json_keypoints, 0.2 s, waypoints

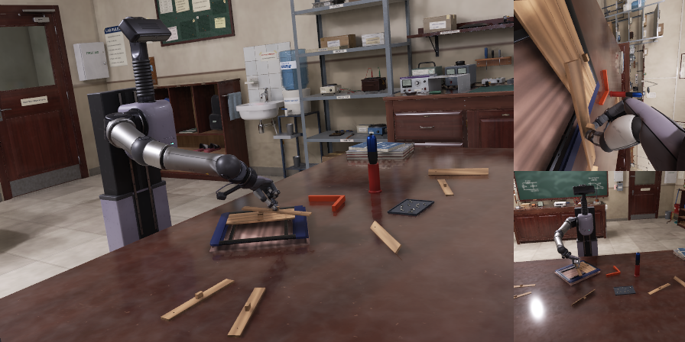R 668 -99 84, 52 18 -84, -23 97 6, 0, tips 14 31 104, 15 46 105, 6 37 53, -8 36 47. Base. Camera 1626 -1365 526, -61 76 -20, 79 60 -11
{"arm": {"points": [605.3, -120.6, 184.0, 670.0, -108.9, 83.1, 665.4, -89.5, 84.4], "thumb": [14.1, 30.9, 104.2], "index": [14.8, 46.4, 105.2], "middle": [5.6, 37.5, 52.9], "ring": [-8.4, 36.1, 46.9]}, "base": [0.0, 0.0, 0.000]}

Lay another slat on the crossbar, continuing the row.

{"arm": {"points": [566.4, -141.2, 179.3, 626.1, -115.8, 77.9, 617.2, -97.5, 79.2], "thumb": [15.4, 40.9, 101.2], "index": [15.4, 36.5, 101.6], "middle": [5.6, 37.5, 52.8]}, "base": [0.0, -0.1, 0.000]}
